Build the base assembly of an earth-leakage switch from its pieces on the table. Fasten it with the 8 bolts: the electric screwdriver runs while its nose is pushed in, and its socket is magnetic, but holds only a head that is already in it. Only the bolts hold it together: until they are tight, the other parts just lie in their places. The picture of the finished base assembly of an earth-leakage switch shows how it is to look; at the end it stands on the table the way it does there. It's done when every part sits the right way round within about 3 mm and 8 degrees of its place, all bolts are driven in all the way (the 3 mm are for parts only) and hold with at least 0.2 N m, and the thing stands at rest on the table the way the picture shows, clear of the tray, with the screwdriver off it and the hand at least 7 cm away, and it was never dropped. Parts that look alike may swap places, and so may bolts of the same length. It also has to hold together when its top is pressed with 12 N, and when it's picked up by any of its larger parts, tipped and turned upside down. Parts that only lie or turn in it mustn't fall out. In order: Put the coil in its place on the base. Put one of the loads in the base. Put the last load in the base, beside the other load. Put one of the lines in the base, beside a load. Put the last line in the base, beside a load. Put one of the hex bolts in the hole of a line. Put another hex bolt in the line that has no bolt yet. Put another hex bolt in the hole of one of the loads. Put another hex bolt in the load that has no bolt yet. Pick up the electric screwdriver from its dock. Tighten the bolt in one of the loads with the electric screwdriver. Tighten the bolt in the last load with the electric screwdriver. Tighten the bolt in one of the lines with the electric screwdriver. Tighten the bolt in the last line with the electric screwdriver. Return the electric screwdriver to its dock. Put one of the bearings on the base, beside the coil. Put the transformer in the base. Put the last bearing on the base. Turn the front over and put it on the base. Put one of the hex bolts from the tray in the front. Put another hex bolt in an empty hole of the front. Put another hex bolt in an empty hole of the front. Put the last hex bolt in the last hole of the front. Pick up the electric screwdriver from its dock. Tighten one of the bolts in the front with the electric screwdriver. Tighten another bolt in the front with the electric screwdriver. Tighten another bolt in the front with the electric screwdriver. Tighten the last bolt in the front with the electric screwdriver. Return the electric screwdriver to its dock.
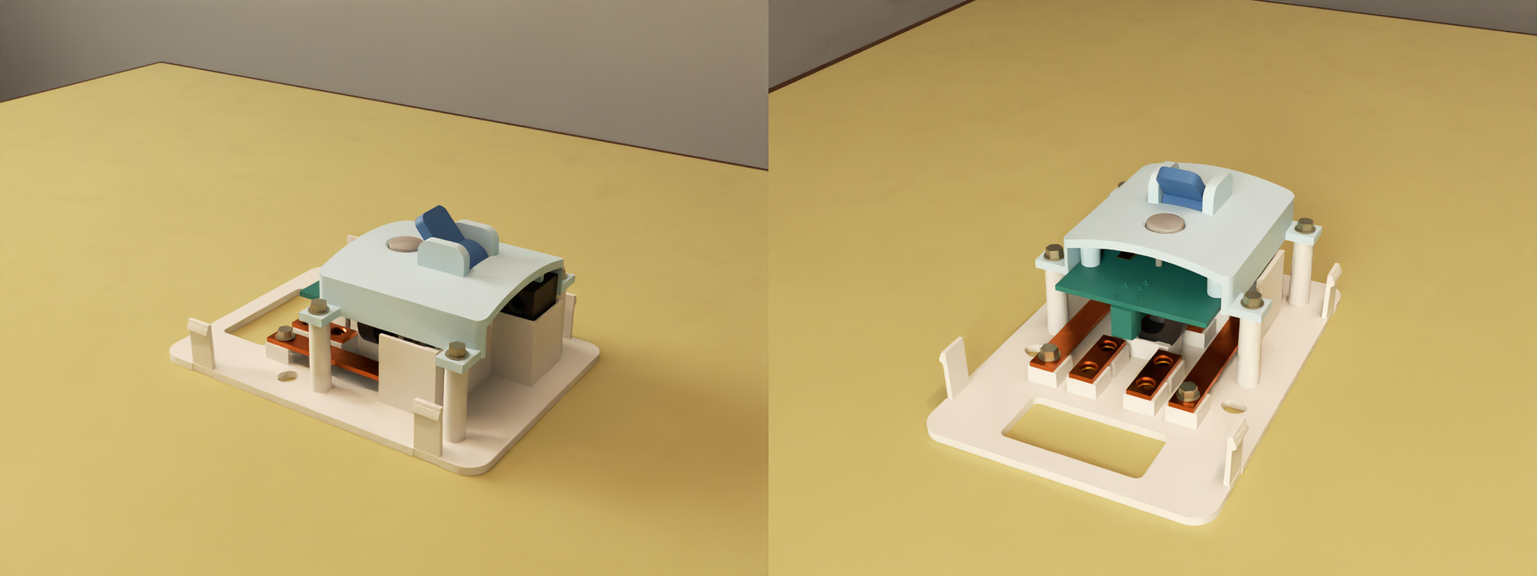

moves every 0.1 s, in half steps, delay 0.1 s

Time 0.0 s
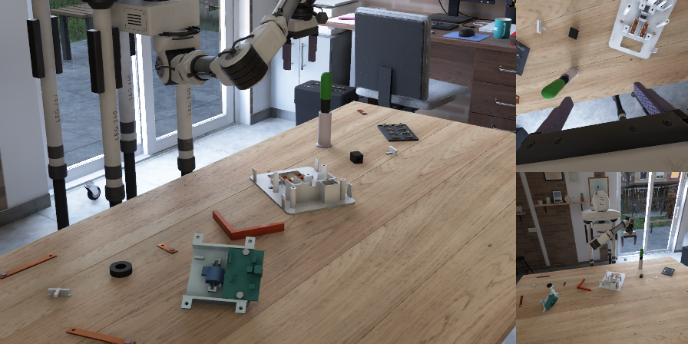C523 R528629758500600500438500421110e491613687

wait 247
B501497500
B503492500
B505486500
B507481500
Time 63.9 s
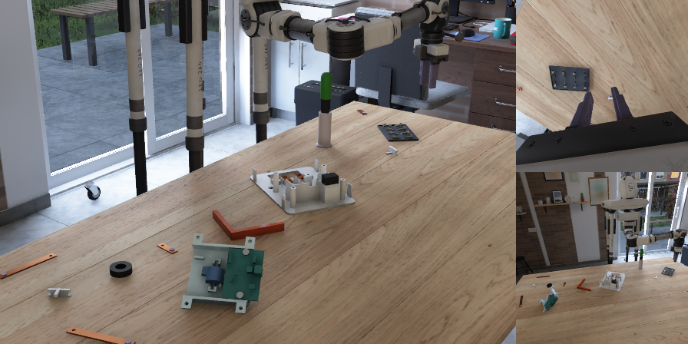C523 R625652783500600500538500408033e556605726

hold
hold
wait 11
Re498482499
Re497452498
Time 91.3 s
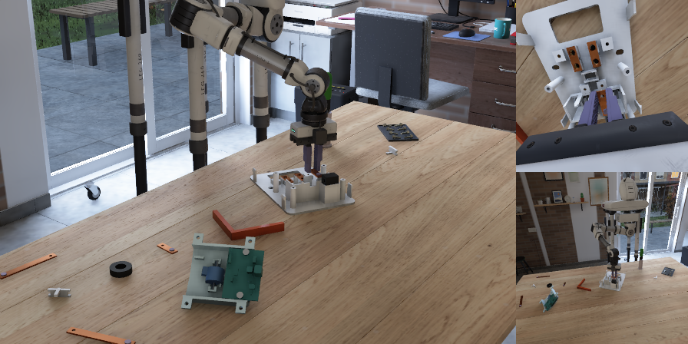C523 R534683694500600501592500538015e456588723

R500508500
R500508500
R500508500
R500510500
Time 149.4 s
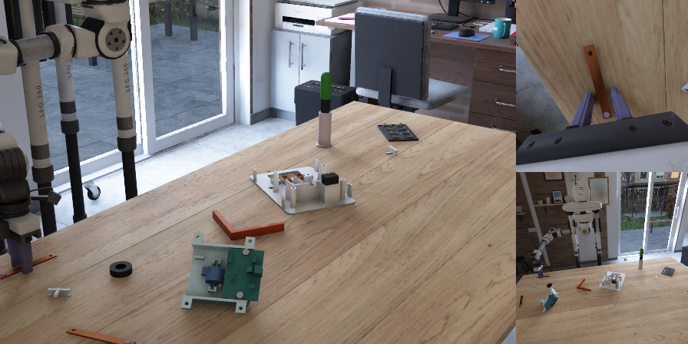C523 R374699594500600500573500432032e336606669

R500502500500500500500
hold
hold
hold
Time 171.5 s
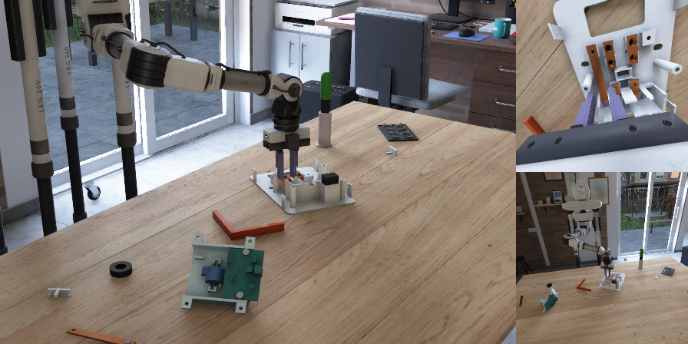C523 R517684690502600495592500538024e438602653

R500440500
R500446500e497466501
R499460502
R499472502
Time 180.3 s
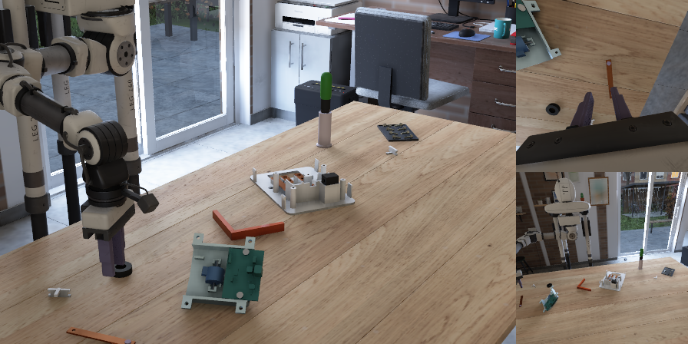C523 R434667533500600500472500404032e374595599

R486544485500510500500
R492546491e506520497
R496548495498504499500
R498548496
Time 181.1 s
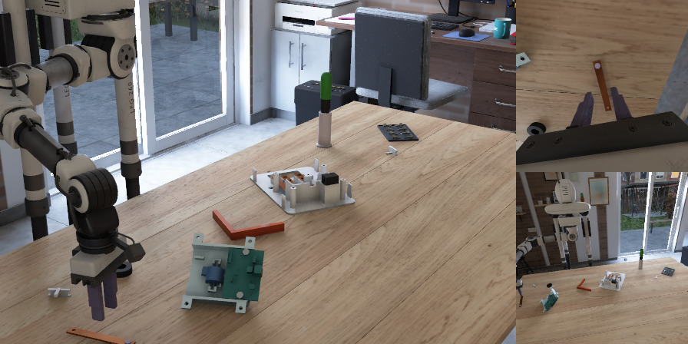C523 R431686530501600500465500406032e375605598

hold
hold
hold
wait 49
R500504500
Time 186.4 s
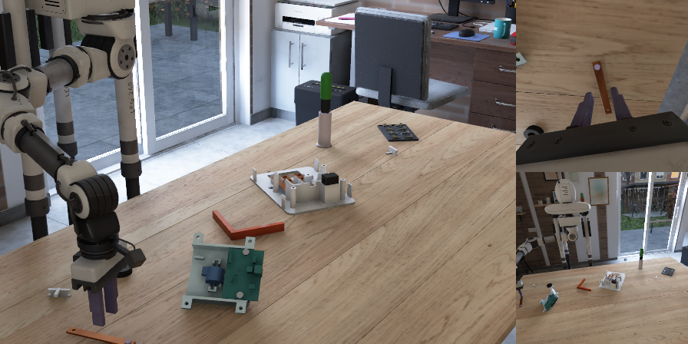C523 R431687530501600500465500406032e375606598

R500512500
R500524500
R502532501
R500534500
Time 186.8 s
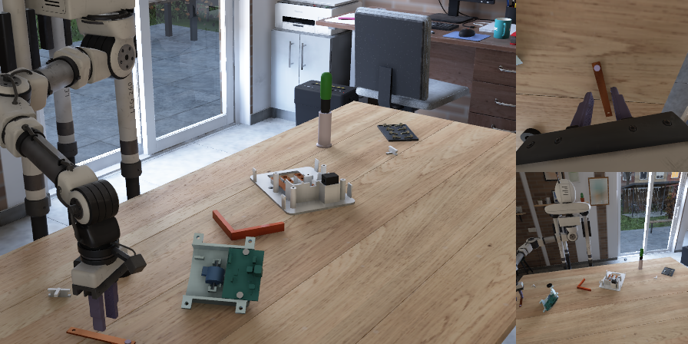C523 R431692530501600500465500406032e376609598

R500532500
R500526500
R500516500
R500512500
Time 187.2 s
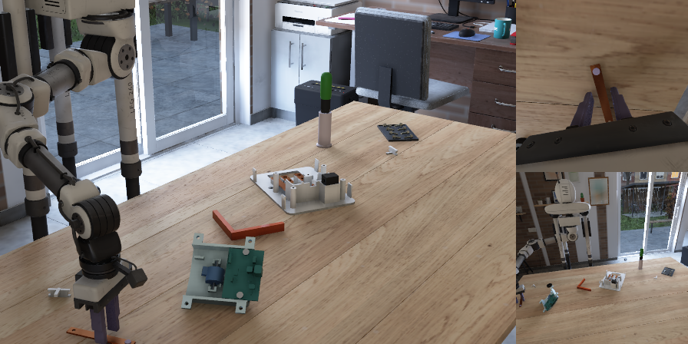C523 R431697530501600500465500406032e377612598

R500510500
R500508500
hold
R500502500502502501468
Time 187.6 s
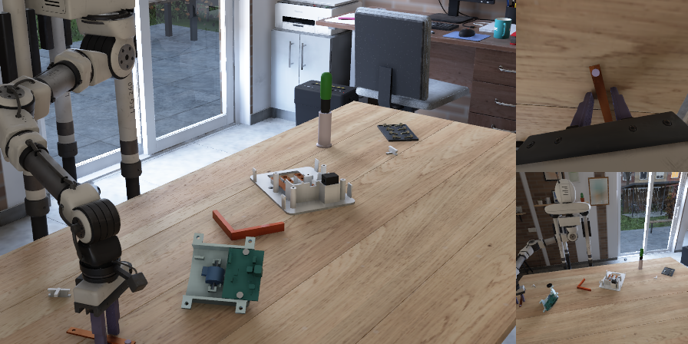C523 R431699530501600500465500406032e377613598

hold
R500502500500500500500
hold
hold
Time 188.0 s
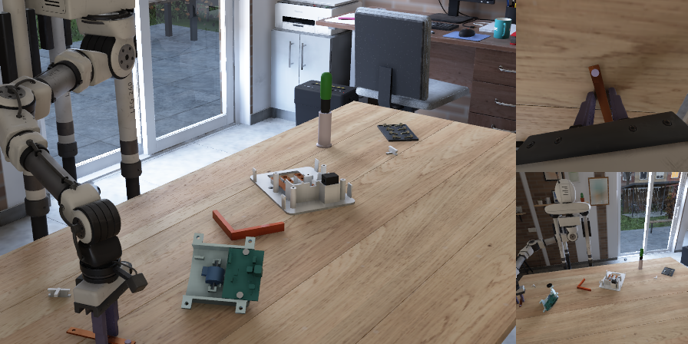C523 R431699530500600500465500406018e377613598

hold
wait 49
R502496501
R502488501e500486500
R500470500
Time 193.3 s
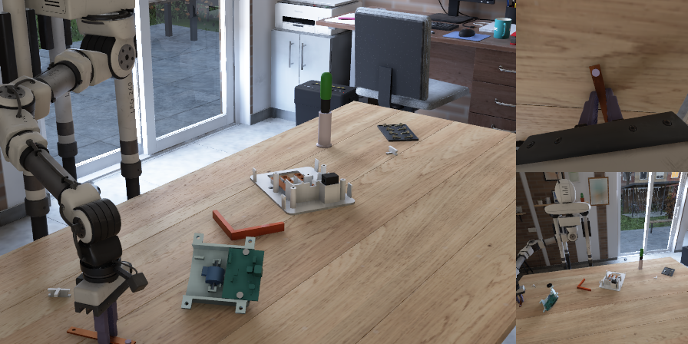C523 R431698530500600500465500406015e377612598

R500450500
R502438501
R503430499
R502426501e495456501
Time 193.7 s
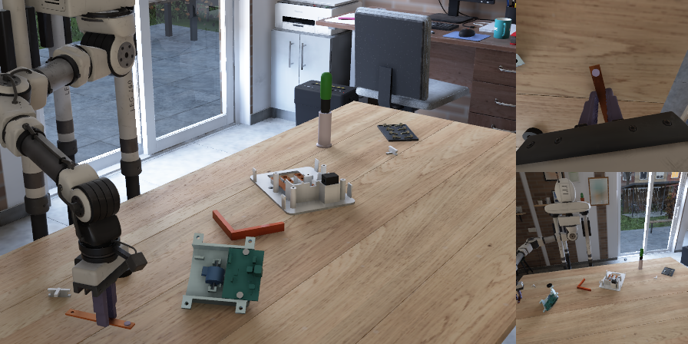C523 R431685530500600500465500406015e375606598

R499424502
R501426505
R506432510500502500500e494462506
R516432521500504500500
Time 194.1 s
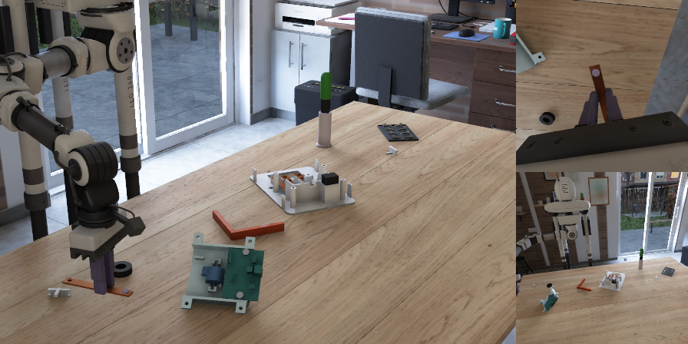C523 R432669531500600500464500407015e373596599

R522438534500504500500
R533448551500506500500e491462511
R544466572500510500500
R553482584500512500500
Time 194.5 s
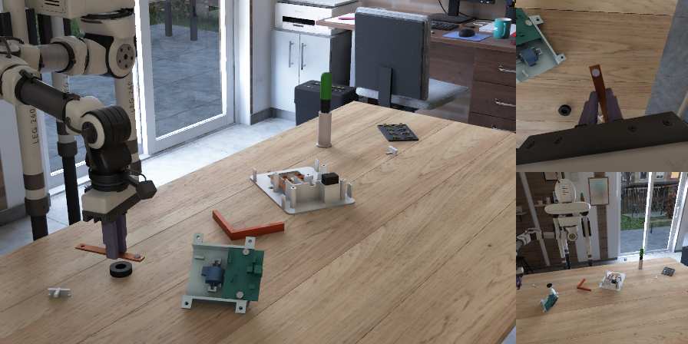C523 R439659542500600499459499409015e371589601

R558492588501512498500e497476505
R560500592501514498500
R559500594502514501500
R560500592500512500500e515484497
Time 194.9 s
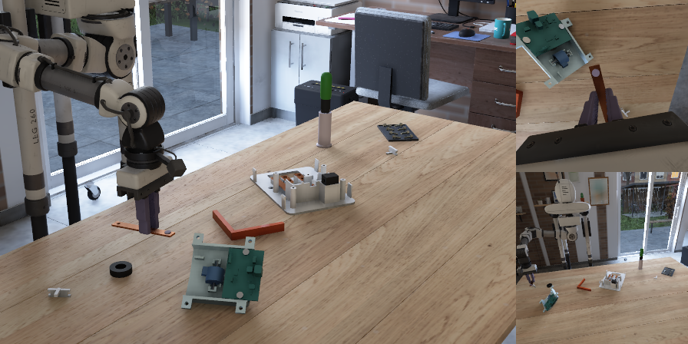C523 R450658559500600499451499413015e371585602

R558498591501512498500
R558500591501512498500e527482493
R560500592500512500500
R561500595500514500500
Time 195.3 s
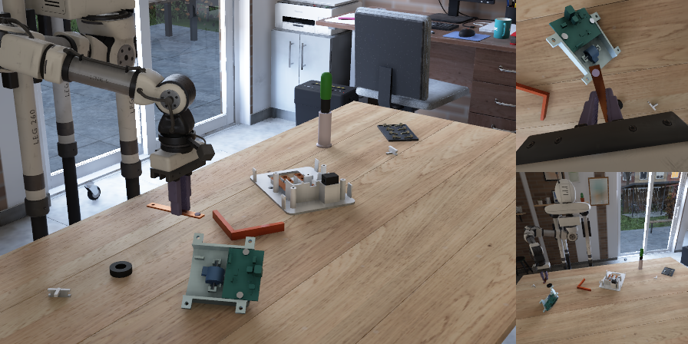C523 R462657579501600498444499417015e375582601

R561500595501514498500e547486486
R560500592501512498500
R560500592500512500500
R560500592500512500500e569488489
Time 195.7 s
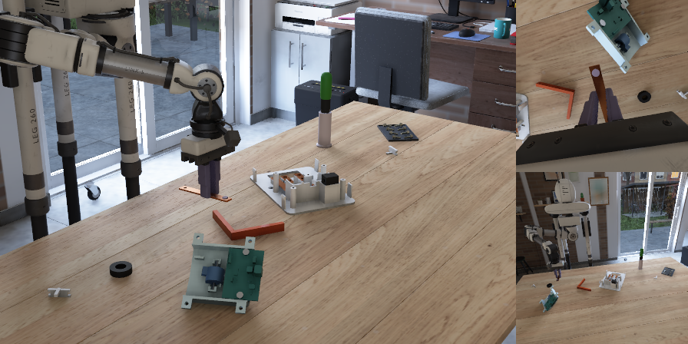C523 R477658602500600498435499424015e389578597

R560500592501512498500
R558500591501514498500e578490492
R558498591500514500500e583510488
R558500591500512500500e588528488
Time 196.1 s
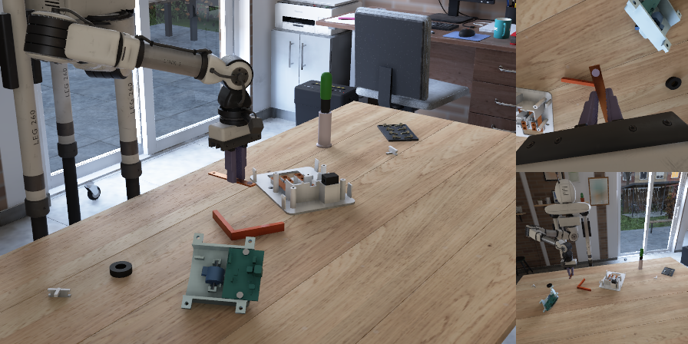C523 R490657622501600498427499431015e406577595

R561500590501512498500
R561498590499512497500
R561498595498512499500
R559500594500514500500e606496524
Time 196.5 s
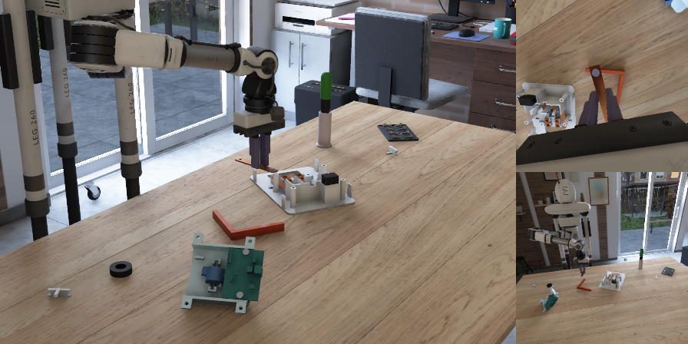C523 R501657639501600497422499437015e422580595

R560502592501514498500
R560500592499512497500e601498537
R560500592499512497500
R560498592501512498500e596500550
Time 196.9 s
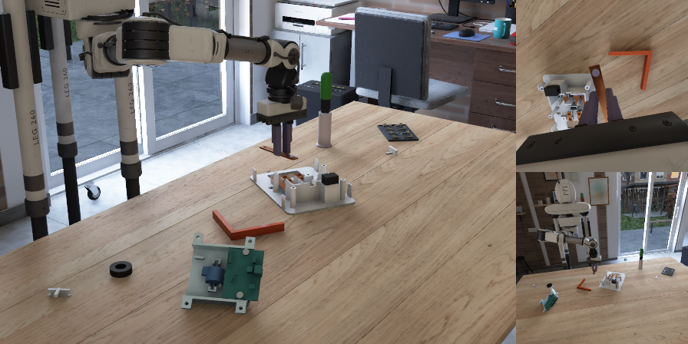C523 R514658660501600496416499445015e445580601

R560498592501512498500
R558498591501512498500
R558500591501512498500e582506566
R553508584498512499500
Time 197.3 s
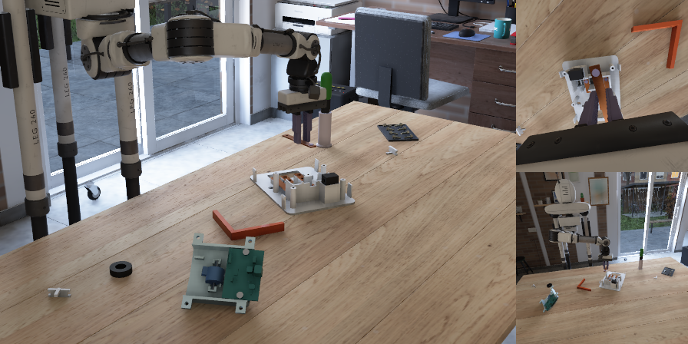C523 R529658682501600497411500454015e470581617

R547518575498510499500
R537528560501508498500
R527532541501506498500e535518536
R519538527501504498500
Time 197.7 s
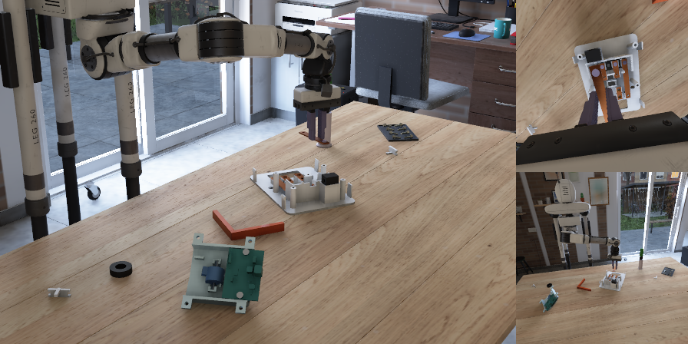C523 R537662694501600496408500460015e480584627

R513542521
R509546517500502500500
R506548510
R504550505e508522509
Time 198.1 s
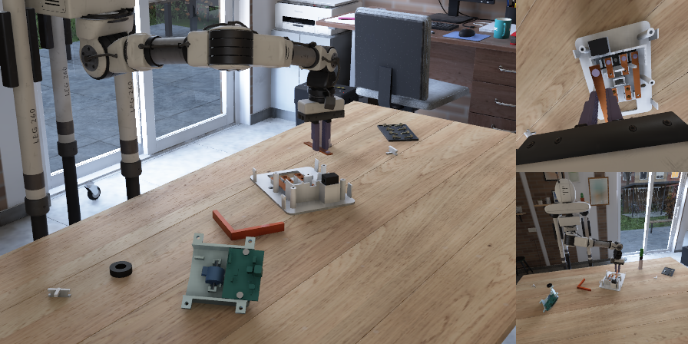C523 R539673699501600496408500462015e485591632

R501548503
R499540502
R500528500
R501518498
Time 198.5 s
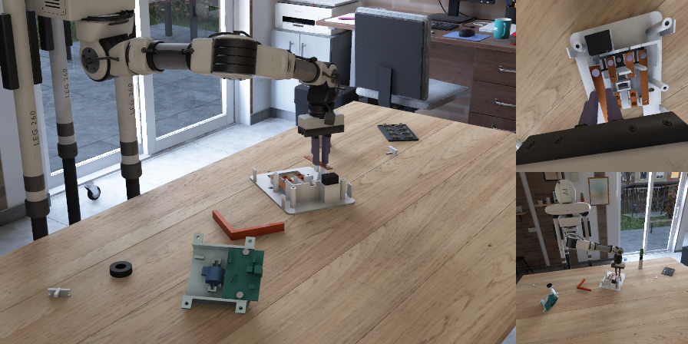C523 R540682699501600496408500462015e486595633

hold
hold
hold
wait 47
R500500500503500499500
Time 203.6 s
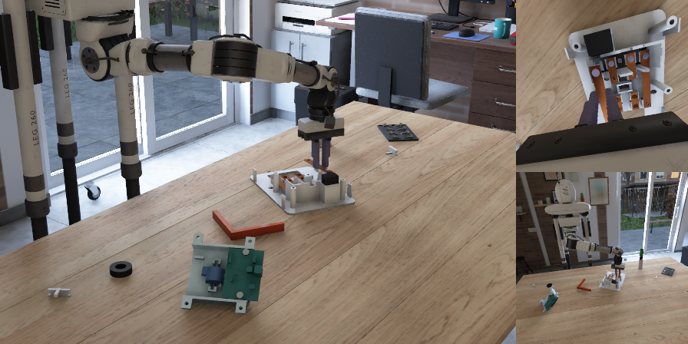C523 R540683699502600496408500462015e487596633

R500500500506502501500
R501498498507502504500
R501498498507500504500
hold
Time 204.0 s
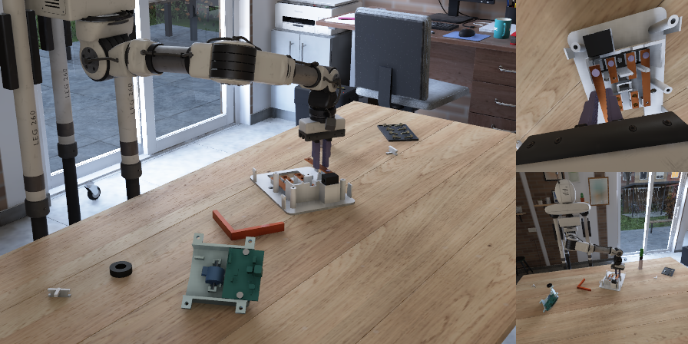C523 R540682699500600500407500463015e486597632

hold
hold
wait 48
R498504499502500501500
R498506499
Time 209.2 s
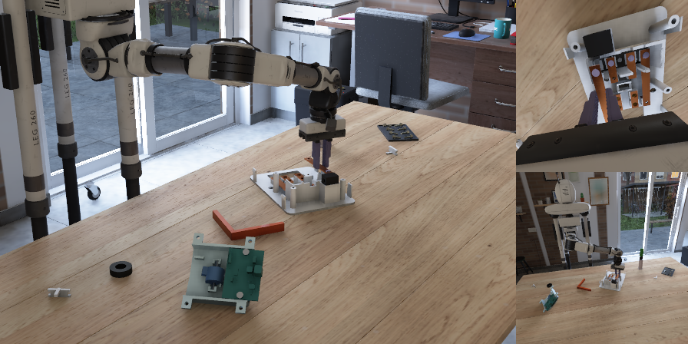C523 R540683699500600501407500462015e485598631

R500508500
R500508500
R500510500
R500510500
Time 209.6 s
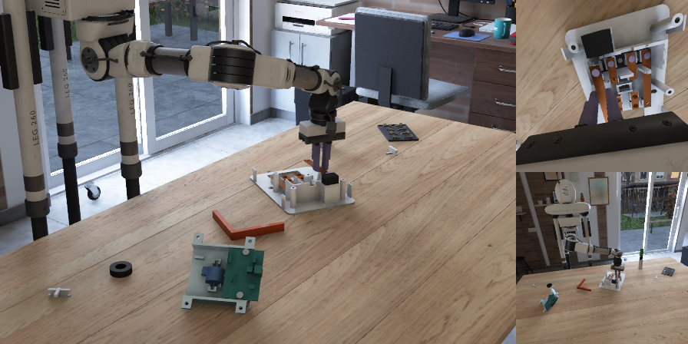C523 R540685699499600501407500462015e485599631

R500510500
R500510500e502498504
R500510500
R500508500
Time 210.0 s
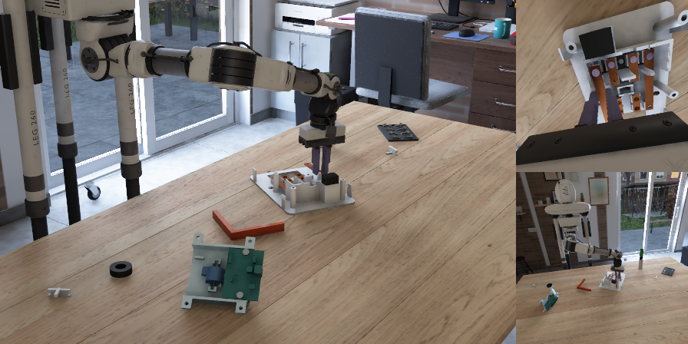C523 R540687699499600502407500462015e486600631

R500510500
R502510501
R500512500
R500510500
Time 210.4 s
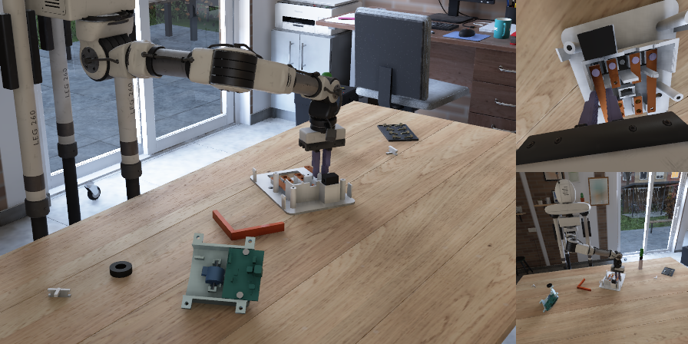C523 R540689699499600502407500462015e486601632

R500510500
R500510500
R500512500
R500510500
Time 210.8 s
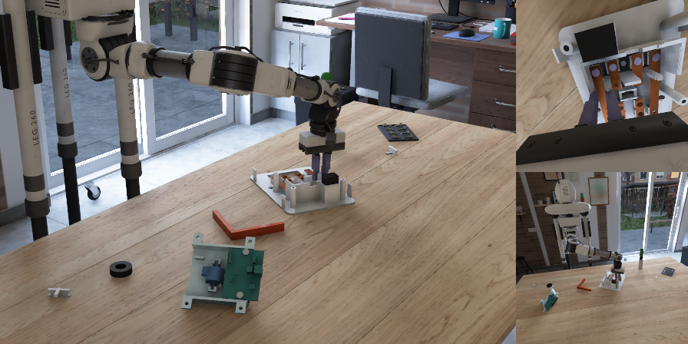C523 R540692698499600502407500462015e486603632

R499506502
R500504500
R500504500
R500504500
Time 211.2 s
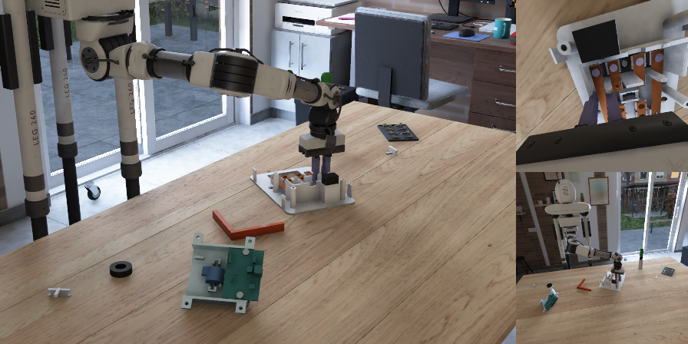C523 R540693699499600502407500462015e486603632

hold
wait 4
R500500500500500500514
R500500500500500500509
hold
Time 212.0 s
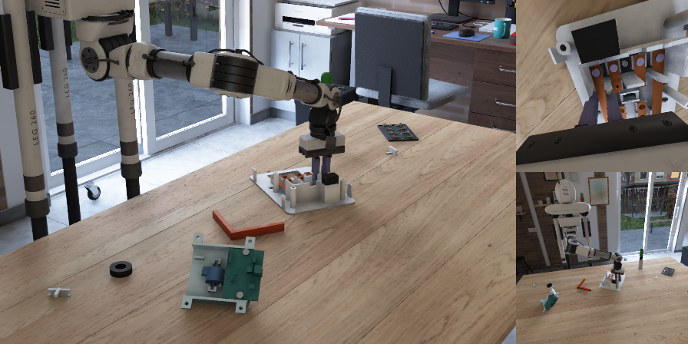C523 R540693699499600502407500462016e486604632

hold
hold
hold
hold
R500494500
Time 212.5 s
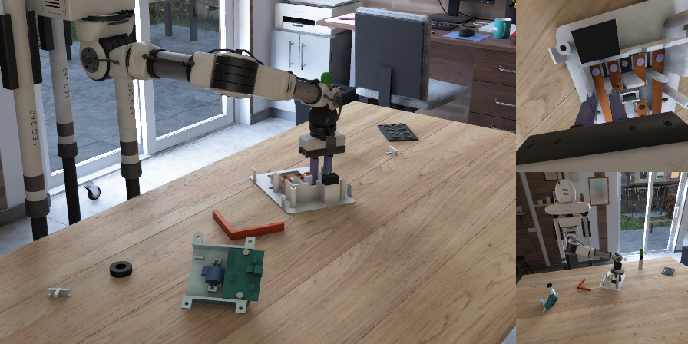C523 R540693699499600502407500462024e486604632

R500488500
R500480500
R500476500
R500478500
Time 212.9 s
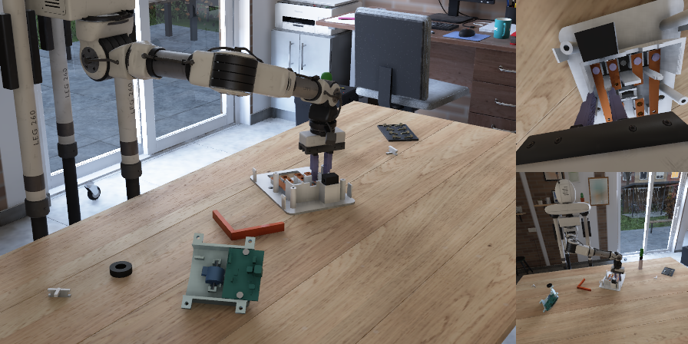C523 R540689699499600502407500462024e486602631

R500484500e500484500
hold
hold
hold
